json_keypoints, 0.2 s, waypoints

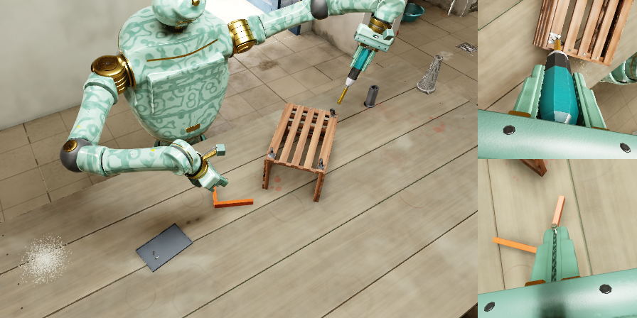R 540 -88 169, 0 59 -81, 100 0 0, 2. L 467 484 339, 1 -38 -93, -71 -66 26, 29. Base. Camera 1195 -448 1038, -59 37 -72, 53 85 1
{"right": {"points": [539.7, -159.1, 266.0, 529.4, -88.1, 169.2, 550.9, -88.2, 169.3]}, "left": {"points": [465.9, 529.2, 450.3, 449.5, 467.9, 345.6, 484.3, 500.2, 332.8]}, "base": [0.0, 0.0, 0.000]}

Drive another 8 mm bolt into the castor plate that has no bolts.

{"right": {"points": [539.5, -159.7, 265.9, 529.9, -88.7, 169.1, 549.9, -88.7, 169.2]}, "left": {"points": [473.8, 493.1, 474.3, 467.4, 438.2, 367.3, 481.6, 451.2, 361.7]}, "base": [0.0, -0.1, 0.000]}
